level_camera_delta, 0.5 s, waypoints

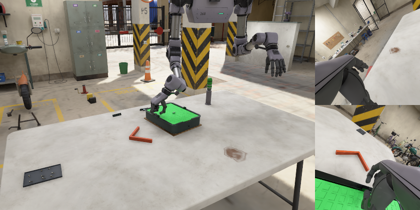R 0 566 1275, 1 100 -2, -94 0 -34, 8, tips 15 30 108, 22 63 109, 5 44 74, -11 40 66, -27 37 59. L 667 323 1332, -1 100 -8, 5 8 99, 96, tips 15 13 122, 26 -106 124, 5 -106 125, -16 -106 122, -40 -102 103. Base. Camera 641, 0 37 93, 100 1 0

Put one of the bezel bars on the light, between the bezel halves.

R500480499500500500499t500500500i500500500m500500500r500500499l500500500 L500500500t500500500i500500500m500500500r500500500l500500501 B500500500
